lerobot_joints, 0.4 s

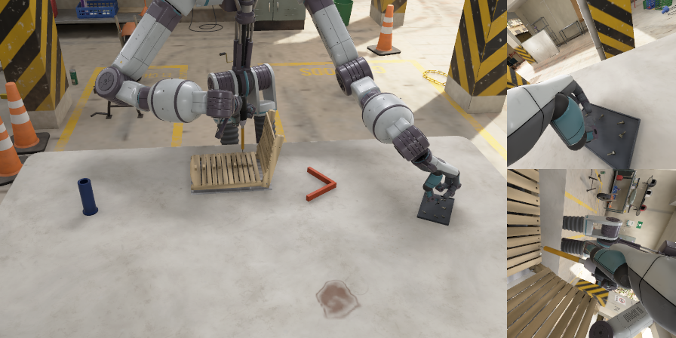R joints 8 45 -21 122 -73 94 19, 309 -105 175, 7 90 -43, -99 2 -12, 0, tips 84 117 98, 31 59 101, 7 50 88. L joints 49 8 -25 54 -19 -92 102, 828 288 25, 11 5 -99, -7 -100 -6, 1, tips 24 -42 133, 27 -74 135, 9 -54 93. Torso joints 560. Base. Camera 1711 -815 966, -75 37 -54, 44 90 0
{"right_j1.pos": 7.6, "right_j2.pos": 44.7, "right_j3.pos": -20.6, "right_j4.pos": 122.2, "right_j5.pos": -72.9, "right_j6.pos": 94.0, "right_j7.pos": 18.6, "right_grip.pos": 0, "right_thumb_x.pos": 84.3, "right_thumb_y.pos": 117.5, "right_thumb_z.pos": 97.7, "right_index_x.pos": 31.5, "right_index_y.pos": 59.5, "right_index_z.pos": 101.3, "right_middle_x.pos": 7.3, "right_middle_y.pos": 50.0, "right_middle_z.pos": 88.0, "left_j1.pos": 49.3, "left_j2.pos": 8.2, "left_j3.pos": -25.3, "left_j4.pos": 54.0, "left_j5.pos": -18.5, "left_j6.pos": -92.0, "left_j7.pos": 102.4, "left_grip.pos": 1, "left_thumb_x.pos": 23.9, "left_thumb_y.pos": -42.4, "left_thumb_z.pos": 132.8, "left_index_x.pos": 26.7, "left_index_y.pos": -74.3, "left_index_z.pos": 135.0, "left_middle_x.pos": 8.7, "left_middle_y.pos": -54.1, "left_middle_z.pos": 92.6, "t1.pos": 560.3, "forward.pos": 0.0, "left.pos": 0.0, "turn_left.pos": 0.0}

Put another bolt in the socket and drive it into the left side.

{"right_j1.pos": 7.6, "right_j2.pos": 44.7, "right_j3.pos": -20.8, "right_j4.pos": 122.1, "right_j5.pos": -73.2, "right_j6.pos": 94.0, "right_j7.pos": 18.7, "right_grip.pos": 0, "right_thumb_x.pos": 83.3, "right_thumb_y.pos": 117.6, "right_thumb_z.pos": 98.3, "right_index_x.pos": 31.5, "right_index_y.pos": 58.1, "right_index_z.pos": 96.8, "right_middle_x.pos": 7.4, "right_middle_y.pos": 52.2, "right_middle_z.pos": 83.1, "left_j1.pos": 49.3, "left_j2.pos": 8.2, "left_j3.pos": -25.3, "left_j4.pos": 54.0, "left_j5.pos": -18.5, "left_j6.pos": -92.0, "left_j7.pos": 102.4, "left_grip.pos": 1, "left_thumb_x.pos": 23.8, "left_thumb_y.pos": -42.2, "left_thumb_z.pos": 132.8, "left_index_x.pos": 26.7, "left_index_y.pos": -74.4, "left_index_z.pos": 135.0, "left_middle_x.pos": 8.7, "left_middle_y.pos": -54.1, "left_middle_z.pos": 92.7, "t1.pos": 560.4, "forward.pos": 0.1, "left.pos": 0.0, "turn_left.pos": 0.0}
